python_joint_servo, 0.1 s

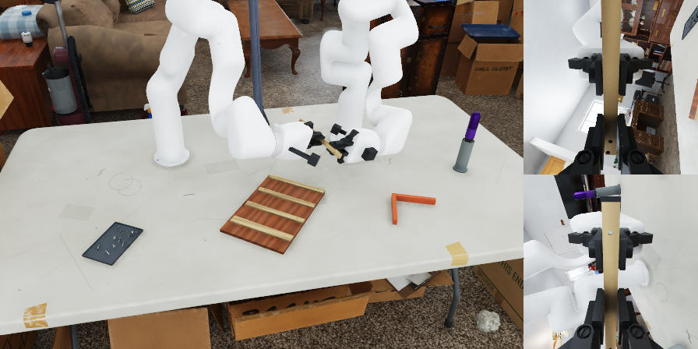R joints 74 27 -53 120 93 95 -37, 393 91 218, -41 87 -26, -4 -30 -95, 12. L joints 35 21 -45 158 112 117 111, 421 150 198, 41 -88 26, -4 -30 -95, 14. Camera 1471 -266 861, -81 15 -56, 18 98 0
right.servo_j([1.295, 0.463, -0.933, 2.087, 1.625, 1.658, -0.644])
right.gripper.move(0.012)
left.servo_j([0.613, 0.366, -0.778, 2.766, 1.962, 2.035, 1.941])
left.gripper.move(0.014)

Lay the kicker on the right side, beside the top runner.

right.gripper.move(0.000)
left.servo_j([0.613, 0.365, -0.777, 2.767, 1.963, 2.034, 1.945])
left.gripper.move(0.029)
